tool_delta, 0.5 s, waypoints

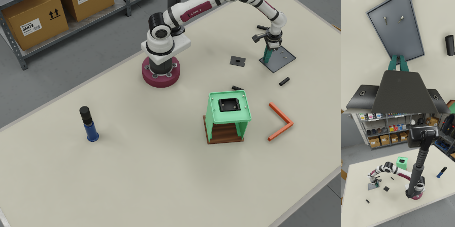R 444 1360 1176, 0 100 0, 15 0 -99, 9. Camera 2135, 0 84 54, 100 0 0

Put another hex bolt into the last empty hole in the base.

R500500495500500502491
